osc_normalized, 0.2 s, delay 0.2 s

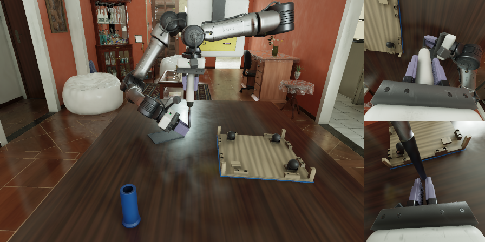R 484 -153 84, 15 85 -51, 98 -18 0, 9. L 490 -136 266, 3 -1 -100, -14 -99 1, 30. Base. Camera 1295 -159 466, -92 -1 -39, -1 100 1

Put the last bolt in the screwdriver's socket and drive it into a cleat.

[-0.029, -0.129, 0.055, 0.000, 0.000, 0.000, 0.79, 0.000, 0.000, 0.000, 0.000, 0.000, 0.000, 0.98, 0.000, 0.000, 0.000]
